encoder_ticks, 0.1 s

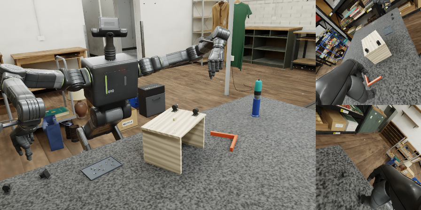R joints 138 61 -141 78 -77 115 -14, 406 -537 134, 0 0 -100, -95 -33 0, 27, tips 15 18 124, 15 76 126, 6 44 75, -10 40 66, -21 39 59. L joints 125 70 -88 86 121 -87 -38, 479 367 285, 0 0 -100, -50 87 0, 22, tips 15 -21 124, 15 -72 126, 7 -44 74, -10 -40 66, -22 -39 59. Torso joints 179. Base. Camera 1332 -568 600, -77 53 -35, 58 81 -4
3618,2745,448,2931,1167,3356,1891,27,15,18,124,15,76,126,6,44,75,-10,40,66,-21,39,59,3470,2849,1045,3023,3426,1053,1618,22,15,-21,124,15,-72,126,7,-44,74,-10,-40,66,-22,-39,59,179,0,0,2048

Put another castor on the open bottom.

3583,2751,448,2851,1196,3353,1928,27,15,18,124,15,76,126,6,44,75,-10,40,65,-21,39,59,3470,2849,1045,3023,3426,1052,1619,22,15,-21,124,15,-72,126,7,-44,74,-10,-41,66,-22,-39,59,179,0,0,2048
